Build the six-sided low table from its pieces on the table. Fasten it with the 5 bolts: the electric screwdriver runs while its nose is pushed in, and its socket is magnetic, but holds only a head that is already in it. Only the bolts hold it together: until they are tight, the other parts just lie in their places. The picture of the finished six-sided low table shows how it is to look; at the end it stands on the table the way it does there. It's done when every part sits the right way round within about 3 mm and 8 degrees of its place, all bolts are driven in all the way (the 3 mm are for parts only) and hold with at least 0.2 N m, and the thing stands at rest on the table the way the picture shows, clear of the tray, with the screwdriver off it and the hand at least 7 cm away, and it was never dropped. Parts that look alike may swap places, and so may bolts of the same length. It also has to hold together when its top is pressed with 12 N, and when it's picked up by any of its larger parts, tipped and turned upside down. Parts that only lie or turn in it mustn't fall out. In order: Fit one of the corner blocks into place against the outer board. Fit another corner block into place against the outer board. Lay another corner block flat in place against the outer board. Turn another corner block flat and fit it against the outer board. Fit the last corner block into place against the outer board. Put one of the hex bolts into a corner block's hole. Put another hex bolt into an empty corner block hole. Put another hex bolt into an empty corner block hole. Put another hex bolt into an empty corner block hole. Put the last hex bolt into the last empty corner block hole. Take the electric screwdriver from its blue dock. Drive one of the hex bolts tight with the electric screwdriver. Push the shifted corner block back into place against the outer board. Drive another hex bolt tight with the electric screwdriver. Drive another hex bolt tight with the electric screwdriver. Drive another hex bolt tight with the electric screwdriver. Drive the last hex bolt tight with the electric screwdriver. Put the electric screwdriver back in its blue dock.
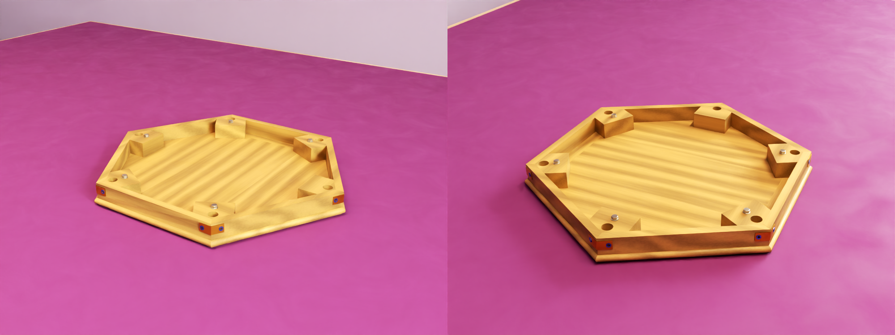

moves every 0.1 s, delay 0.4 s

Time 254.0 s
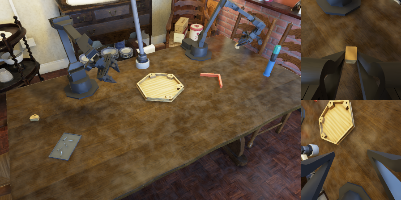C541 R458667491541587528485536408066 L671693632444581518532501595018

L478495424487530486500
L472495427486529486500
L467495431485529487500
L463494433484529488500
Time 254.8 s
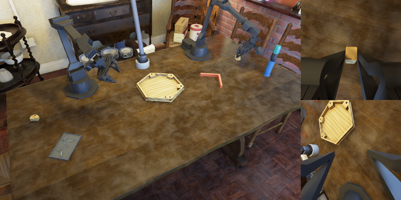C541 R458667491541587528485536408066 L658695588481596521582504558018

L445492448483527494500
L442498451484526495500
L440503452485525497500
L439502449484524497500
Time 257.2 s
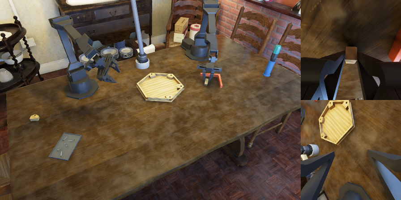C541 R458667491541587528485536408066 L595709536495597477594497467022

hold
hold
hold
hold
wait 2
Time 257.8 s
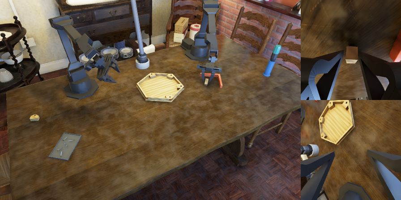C541 R458667491541587528485536408066 L595709536494597477594498466029

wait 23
L500486496497500500500
L502473494496500500500
L503459495495499500500
L503445495
L501445496496504497500
L499457498501512494500
L496470499506521490500
L495478499509527487500
L496484498510530485500
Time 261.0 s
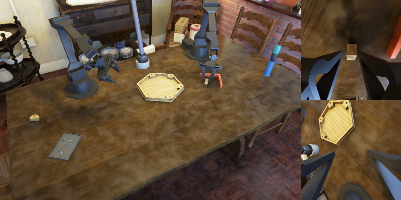C541 R458667491541587528485536408066 L595702537494597478594498466029

L497492499512531484500
L498496498513531484500
L499497498513530484500
L499498497514530483500
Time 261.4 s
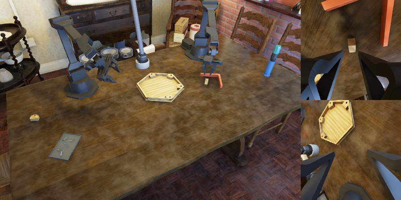C541 R458667491541587528485536408066 L595694538502599487582491443029

L500498496514530483500
L500498495515530483500
L500497494516529483500
L500495493516528483500
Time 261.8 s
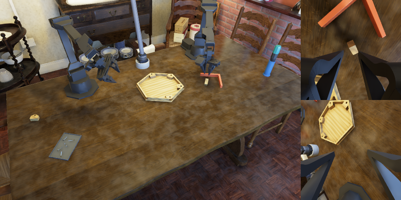C541 R458667491541587528485536408066 L595694538515599498561489421029

L500493492517528482500
L499491491517527482500
L497490491518527482507
L495490490518526481500
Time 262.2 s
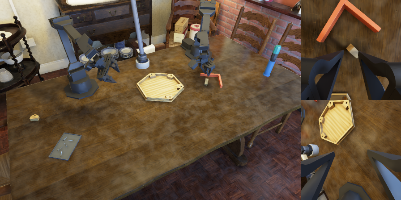C541 R458667491541587528485536408066 L595695538533594507531497405029

L494491489519526481516
L492493488519525481500
L491495488520524481506
L490499488518521482500
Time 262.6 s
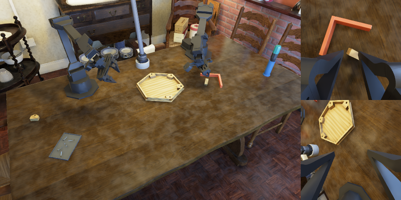C541 R458667491541587528485536408066 L595694536553584513503513401034

L491504490516517485500
L494510493511512489500
L497515496506508494500
L499513498502504497500
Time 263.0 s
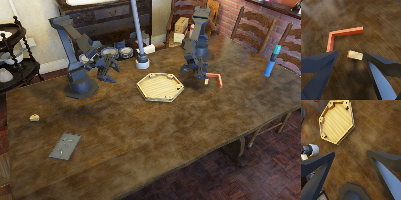C541 R458667491541587528485536408066 L593693533572569513482536409051

L499508499
hold
hold
hold
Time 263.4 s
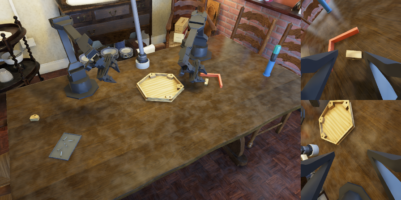C541 R458667491541587528485536408066 L592697532580559511475550417051

hold
hold
hold
hold
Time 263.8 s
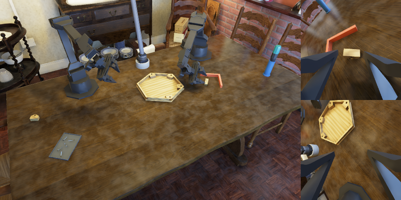C541 R458667491541587528485536408066 L592699532581558511475551417051

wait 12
L500498499
L503502500
L507506501500501499500
L510510502
L511511503
L509509503
hold
L504502500
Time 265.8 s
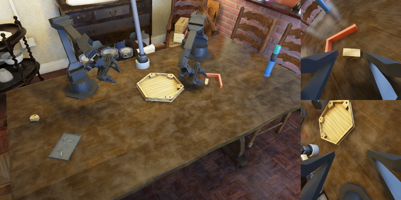C541 R458667491541587528485536408066 L593701533581558511475551418051

hold
hold
L502498499499500500480
hold
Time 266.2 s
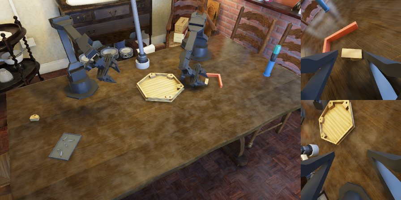C541 R458667491541587528485536408066 L595703533581558511475551418051

hold
hold
hold
hold
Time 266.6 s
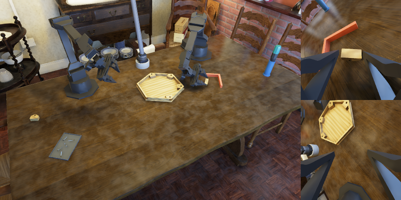C541 R458667491541587528485536408066 L595704533581558511475551418040

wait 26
L501489498498500501500
L499473496496500501500
L494458496494499504500
L487443497493497507500
L474435498491494514500
L460437500490491522500
L447444501490490529500
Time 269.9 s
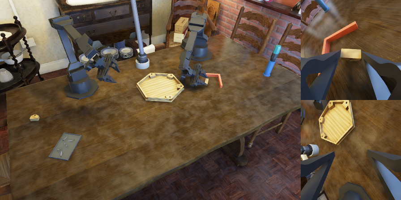C541 R458667491541587528485536408066 L595703534581557511475552418039

L437452502491491534500
L430466501493493536500
L426485499496496536500
L423497498498498536500
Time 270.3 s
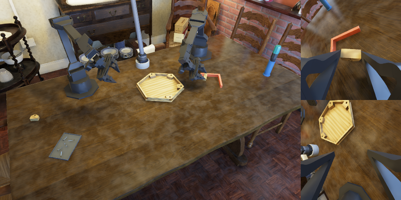C541 R458667491541587528485536408066 L588691534572568514474545415039

L421501497498499536500
L421501497498499535500
L422499498498498534500
L423494497498498534500
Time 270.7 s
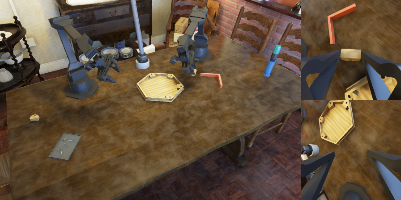C541 R458667491541587528485536408066 L568686535544588517468533411039

L423489496498497534500
L422486494498496534500
L421484493498495534500
L420489492500493534500
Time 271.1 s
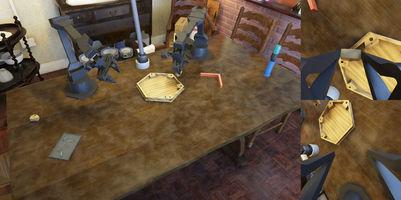C541 R458667491541587528485536408066 L545688535510598518460520411039

L422500493502491533500
L425511493503487531500
L430521492504483529500
L441527491504482524500
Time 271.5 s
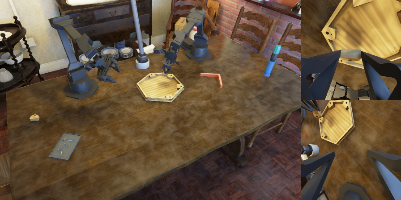C541 R458667491541587528485536408066 L523686534475595517459506409039

L456533492505484518500
L471531494503488512500
L483526497502492508500
L491517499
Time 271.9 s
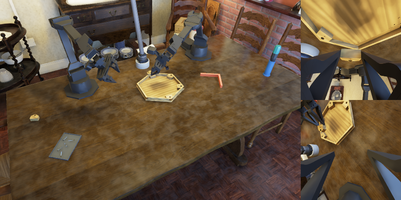C541 R458667491541587528485536408066 L501690532444582515472498404039

hold
hold
hold
L497496500
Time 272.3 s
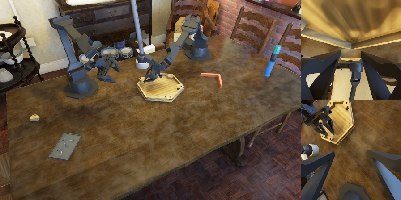C541 R458667491541587528485536408066 L492701530433574510484500401039

hold
hold
hold
hold
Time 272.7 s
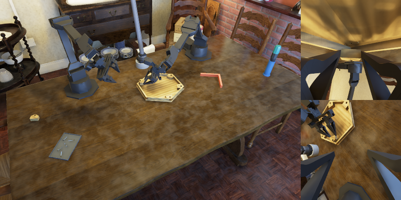C541 R458667491541587528485536408066 L492703530432573510485500401039

hold
hold
hold
hold
hold
hold
hold
hold
hold
hold
L497495500499500501500
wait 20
L497496499
L497502499
L496506498
L494507498
L493503498498500502500
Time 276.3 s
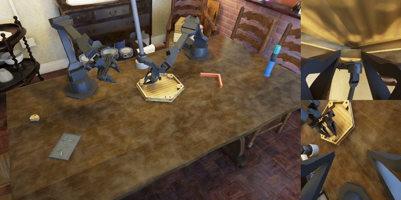C541 R458667491541587528485536408066 L492703530433573510485500401039

L492499497
L492496497
L495497498
L496497499499500501500
